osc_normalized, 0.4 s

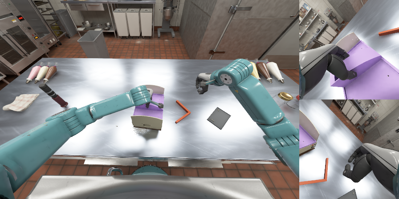R 518 -260 207, 0 0 -100, 100 0 0, 2, tips 18 34 106, 18 60 108, 6 44 74. L 497 10 119, 4 0 -100, -99 13 -4, 37, tips 13 -19 124, 21 -70 125, 4 -71 125. Base. Head 1 52. Camera 139 1 606, 62 1 -79, 1 -100 0

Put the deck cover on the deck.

[0.000, 0.000, 0.000, 0.000, 0.000, 0.000, 0.95, 0.000, 0.000, 0.000, 0.000, 0.000, 0.000, 0.000, 0.000, 0.000, -0.010, -0.010, 0.002, 0.000, 0.002, -0.013, 0.56, 0.006, -0.003, -0.005, 0.000, 0.000, 0.000, 0.000, 0.000, 0.000, 0.000, 0.000, 0.000, 0.000, 0.000]
